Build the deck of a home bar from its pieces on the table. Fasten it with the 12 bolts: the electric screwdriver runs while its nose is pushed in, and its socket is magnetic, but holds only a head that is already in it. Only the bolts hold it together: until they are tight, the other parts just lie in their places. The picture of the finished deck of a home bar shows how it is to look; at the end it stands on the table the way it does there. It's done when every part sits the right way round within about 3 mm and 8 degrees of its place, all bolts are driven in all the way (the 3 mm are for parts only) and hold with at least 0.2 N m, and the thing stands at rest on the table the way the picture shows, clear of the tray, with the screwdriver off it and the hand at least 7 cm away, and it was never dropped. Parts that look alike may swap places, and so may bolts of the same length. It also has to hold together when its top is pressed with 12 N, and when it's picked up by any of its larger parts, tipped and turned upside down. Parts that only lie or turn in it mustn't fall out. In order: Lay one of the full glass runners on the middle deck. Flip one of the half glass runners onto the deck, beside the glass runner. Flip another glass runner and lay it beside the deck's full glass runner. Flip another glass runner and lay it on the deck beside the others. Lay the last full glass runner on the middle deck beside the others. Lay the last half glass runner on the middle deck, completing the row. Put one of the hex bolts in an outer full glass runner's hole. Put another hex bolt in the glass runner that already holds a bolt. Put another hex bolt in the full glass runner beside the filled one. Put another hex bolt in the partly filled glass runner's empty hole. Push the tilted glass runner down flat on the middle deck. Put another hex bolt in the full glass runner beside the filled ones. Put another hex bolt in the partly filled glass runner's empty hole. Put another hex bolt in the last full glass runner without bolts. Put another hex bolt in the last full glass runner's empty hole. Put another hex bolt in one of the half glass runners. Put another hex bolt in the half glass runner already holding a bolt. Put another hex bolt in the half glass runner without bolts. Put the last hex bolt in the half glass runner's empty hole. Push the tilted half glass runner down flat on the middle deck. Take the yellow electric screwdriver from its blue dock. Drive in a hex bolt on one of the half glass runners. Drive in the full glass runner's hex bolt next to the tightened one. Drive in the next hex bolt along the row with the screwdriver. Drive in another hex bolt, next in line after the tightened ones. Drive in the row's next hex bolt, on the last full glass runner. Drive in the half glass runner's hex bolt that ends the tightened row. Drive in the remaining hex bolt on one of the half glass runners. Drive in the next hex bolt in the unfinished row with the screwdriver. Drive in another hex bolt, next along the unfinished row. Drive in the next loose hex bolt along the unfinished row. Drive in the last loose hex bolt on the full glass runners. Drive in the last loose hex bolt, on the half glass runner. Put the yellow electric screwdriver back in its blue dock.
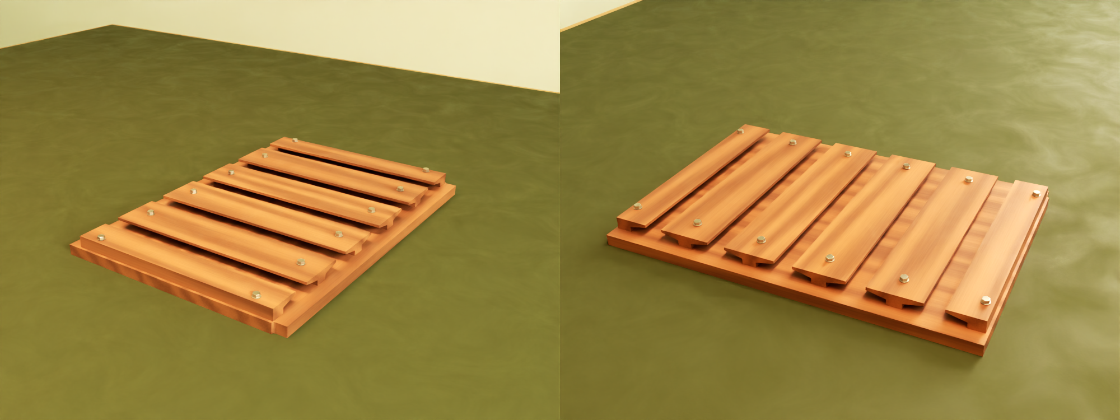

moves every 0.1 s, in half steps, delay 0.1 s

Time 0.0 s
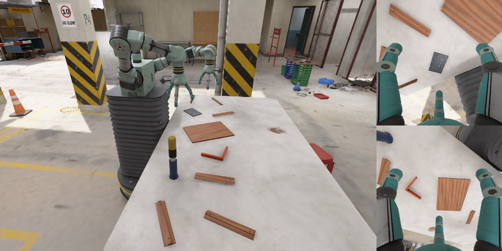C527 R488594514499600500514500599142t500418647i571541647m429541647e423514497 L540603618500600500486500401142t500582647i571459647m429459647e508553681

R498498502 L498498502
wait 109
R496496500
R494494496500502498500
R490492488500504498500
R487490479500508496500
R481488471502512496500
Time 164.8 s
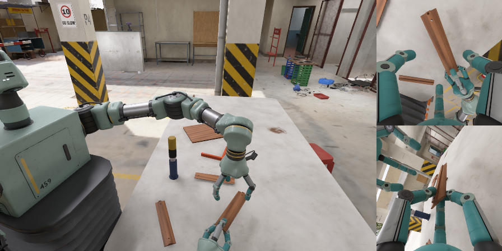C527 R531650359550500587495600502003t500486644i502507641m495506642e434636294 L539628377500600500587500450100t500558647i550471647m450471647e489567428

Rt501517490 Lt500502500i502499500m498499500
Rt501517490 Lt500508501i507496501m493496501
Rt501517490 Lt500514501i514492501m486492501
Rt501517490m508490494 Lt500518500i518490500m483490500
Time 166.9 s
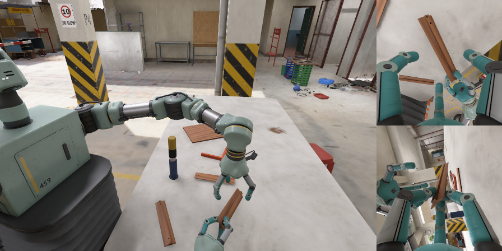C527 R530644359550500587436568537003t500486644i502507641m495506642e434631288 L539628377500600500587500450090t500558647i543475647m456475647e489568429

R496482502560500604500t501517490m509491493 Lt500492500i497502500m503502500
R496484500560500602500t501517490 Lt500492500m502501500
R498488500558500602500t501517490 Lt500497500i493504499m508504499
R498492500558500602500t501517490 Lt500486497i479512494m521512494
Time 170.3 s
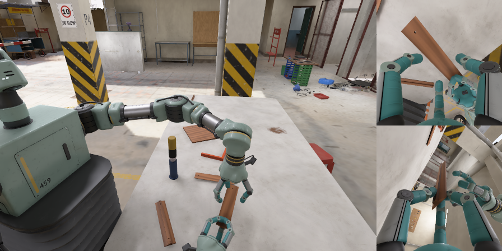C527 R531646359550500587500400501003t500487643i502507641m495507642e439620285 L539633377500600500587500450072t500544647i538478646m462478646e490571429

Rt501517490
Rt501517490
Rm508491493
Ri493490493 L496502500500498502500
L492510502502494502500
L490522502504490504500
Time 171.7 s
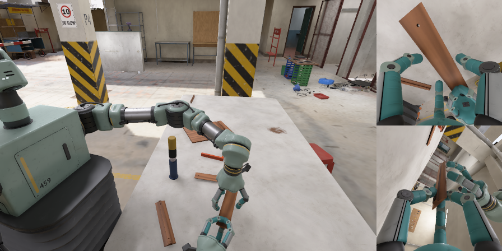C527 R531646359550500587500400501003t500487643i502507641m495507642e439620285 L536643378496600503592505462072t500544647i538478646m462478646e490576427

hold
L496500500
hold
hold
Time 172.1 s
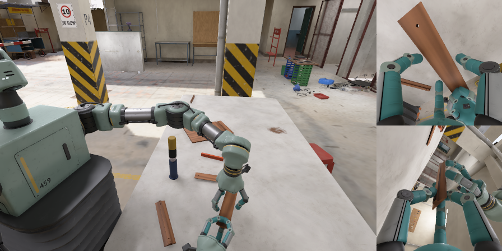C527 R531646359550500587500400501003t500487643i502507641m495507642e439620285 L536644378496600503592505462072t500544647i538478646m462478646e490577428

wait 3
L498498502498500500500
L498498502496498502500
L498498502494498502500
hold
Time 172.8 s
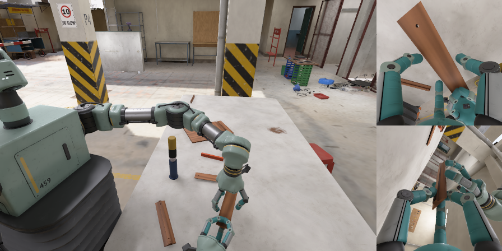C527 R531646359550500587500400501003t500487643i502507641m495507642e439620285 L536644378495600502592505462072t500544647i538478646m462478646e490577428

hold
hold
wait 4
Lt500497499i498501500m502501500
Lt500488499i491505500m509505500
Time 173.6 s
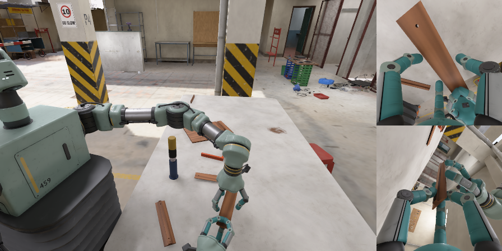C527 R531646359550500587500400501003t500487643i502507641m495507642e439620285 L536644378495600501593505462072t500544647i538478646m462478646e490578429

Lt500488500i490506500m510506500
Ri493490494 Lt500488500i490506500m510506500
Lt500499500i499502500m500501500
Lt500496498i498504499m502503499
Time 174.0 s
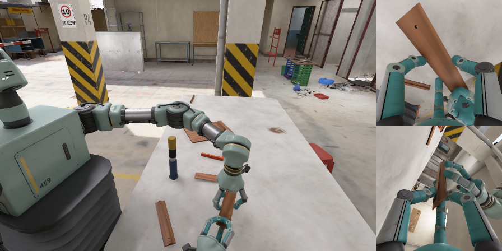C527 R531646359550500587500400501003t500487643i502508641m495507642e439620285 L537644378495600501593505462055t500536648i529481647m471481647e490578429

Lt500495497i499505498m501504498
Lt500490497i496506498m504505498
Lt500491498
Lm503505499
Li497506499
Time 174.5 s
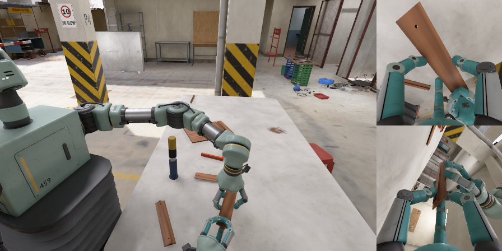C527 R531646359550500587500400501003t500487643i501508641m495507642e439620285 L536644378495600501593505462054t500536647i529482646m471482646e490578429

hold
Li498506499
Lm502506499
hold
Rt500510495i496494497m505494497
Rt500501500i500499500m501499500 Lm501506500
Rt500499500i501500500m499500500
Rt500498500i502501500m498501500
hold
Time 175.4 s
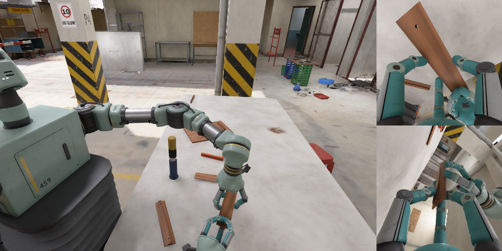C527 R531646359550500587500400501009t500484644i504509642m492508643e439620285 L536644378495600501593505462054t500537647i529482646m471483647e490578429

Rt500500499
Rt500495500i507503501m494503500
Rt500491502i512503503m491503502
Rt500490503i514503504m490503503
Rt500496502i511501503m492502503 Li499506500
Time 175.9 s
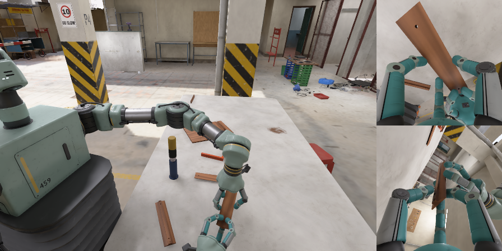C527 R531646359550500587500400501021t500478645i512511643m486511644e439620285 L536644378495600501593505462054t500537647i529482646m471483647e490578429

Rt500496501i510503502m492503502
Rm494502501
Ri505502501 Li498506499
Rm497501500
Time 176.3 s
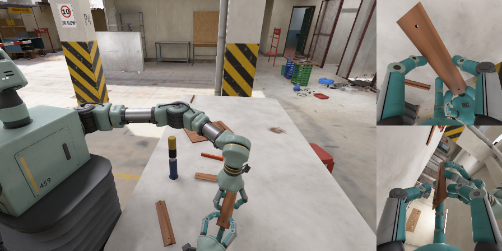C527 R531646359550500587500400501037t500473646i523514646m477513646e439620285 L536644378495600501593505462054t500537647i529482647m471483647e490578429

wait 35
R496496498
R492496494
R489494484
R481494473
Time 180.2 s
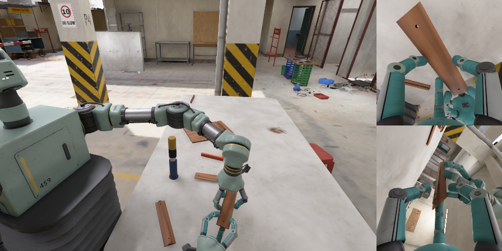C527 R531646358550500587500400501040t500472646i524514646m475514646e439620285 L536644378495600501593505462054t500537647i529482647m471483647e490578429

R474490459
R464486445e474486447
R453478422
R442472406
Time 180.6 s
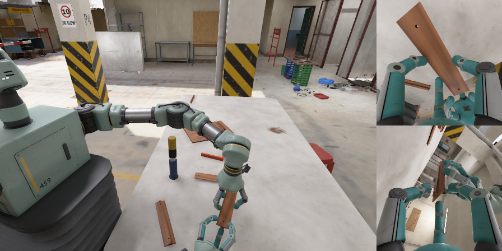C527 R528645353550500587500400501040t500472646i524514646m475514646e436619280 L536644378495600501593505462054t500537647i529482647m471483647e490578429

R432468393498500500500
R424468389492498502500
R416470389484498503500
R412472389474496503500
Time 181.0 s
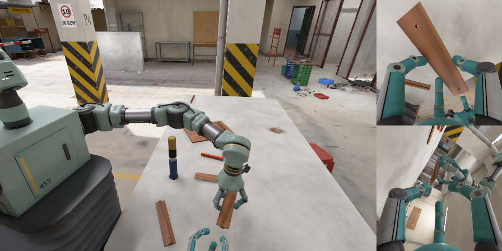C527 R519641338550502586500400502040t500472646i524514646m475514646e427614265 L536644378495600501593505462054t500537647i529482647m471483647e490578429

R406474394462496505500
R404476400450494508500
R400476404442492510500
R397478406435490514500
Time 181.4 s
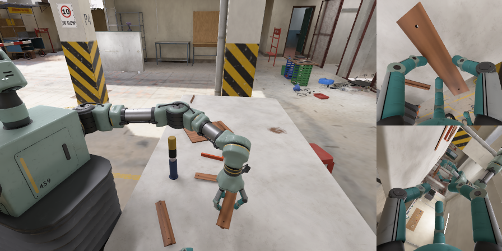C527 R506638322549517586502402519040t500472646i524514646m475514646e415601249 L536644378495600501593505462054t500537647i529482647m471483647e490578429

R395476406429488517500
R395474406425486519500
R395476406423486523500e454328500
R396478404423488527500e456348508
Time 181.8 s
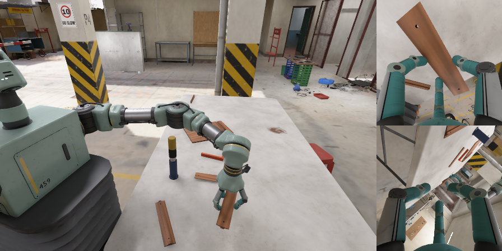C527 R490636308542549577507414551040t500472646i524514646m475514646e405576242 L536644378495600501593505462054t500537647i529482647m471483647e490578429

R395480406425492533500e457368516
R397478406427498537500e461386519
R397478406428504539500e463406521
R397478406432512539500e463426517
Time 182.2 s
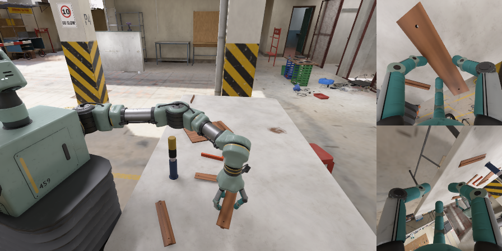C527 R474634293529579554515441579040t500472646i524514646m475514646e397554243 L536644378495600501593505462054t500537647i529482647m471483647e490578428

R401480406436522540500e462448511
R403480408443530538500
R411484417451534534500
R419484425459534530500
